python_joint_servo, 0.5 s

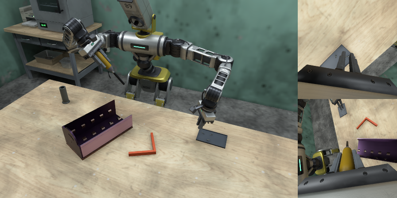R joints 99 21 -59 69 -63 104 -18, 460 -37 368, -20 54 -82, 95 -9 -29, 31. L joints 82 73 -85 82 -82 90 -52, 426 444 92, -8 -16 -98, -86 -48 15, 13. Torso joints 331. Base. Camera 1281 473 824, -77 -27 -58, -33 94 1
right.servo_j([1.722, 0.368, -1.033, 1.202, -1.106, 1.814, -0.314])
right.gripper.move(0.031)
left.servo_j([1.433, 1.274, -1.485, 1.424, -1.432, 1.578, -0.908])
left.gripper.move(0.013)
torso.move(0.331)
base.move(0.000, 0.000, 0.000)

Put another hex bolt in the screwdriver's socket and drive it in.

right.gripper.move(0.000)
left.servo_j([1.350, 1.321, -1.521, 1.390, -1.584, 1.405, -0.868])
